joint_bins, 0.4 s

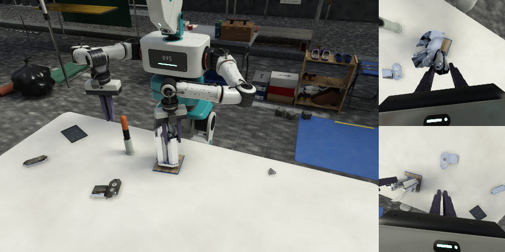R joints 101 22 -82 78 -82 103 42, 513 -104 295, 1 0 -100, 27 -96 0, 8. L joints 82 36 -77 107 86 -99 -76, 432 138 176, 0 0 -100, -57 82 0, 48. Torso joints 356. Base. Camera 1239 540 887, -76 -30 -58, -35 93 -2

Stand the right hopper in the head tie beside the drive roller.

128 128 128 128 128 128 128 18 128 127 128 126 127 128 133 75 128 128 128 128
